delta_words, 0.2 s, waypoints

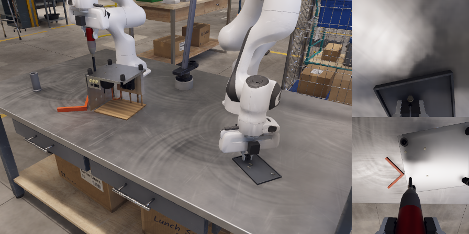R -353 302 1263, -1 100 1, 81 1 -58, 34. L 245 625 856, 0 100 -1, 99 0 15, 2. Camera 1408, 0 48 88, 100 0 0

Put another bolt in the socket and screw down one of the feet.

R right 0 tipaway 0 close 34 L right 1 up 14 near 1 tipaway 0 close 2
